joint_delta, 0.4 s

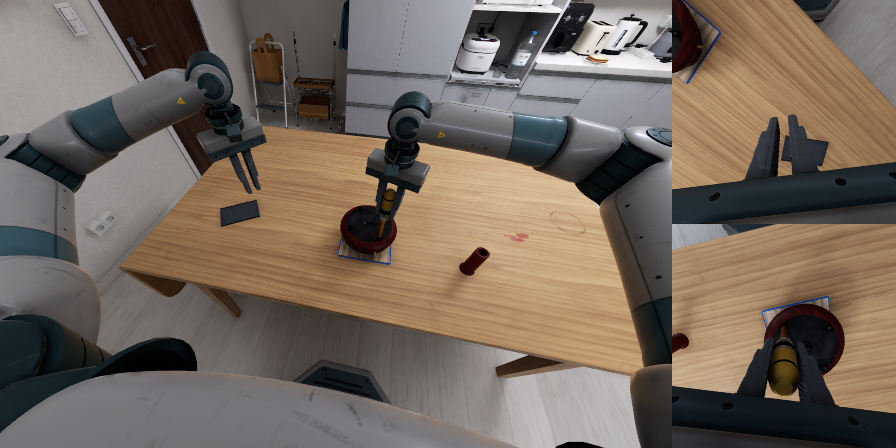R joints 89 21 -88 105 -91 92 -77, 560 -34 983, 1 0 -100, 35 94 0, 29. L joints 79 57 -67 115 -90 105 -74, 536 333 1028, 0 0 -100, -76 65 0, 13. Torso joints 720. Base. Camera 130 17 1439, 61 13 -78, 20 -98 0

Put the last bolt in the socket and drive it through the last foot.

R495501497499495496499490 L500499500499500501500500 B500500500
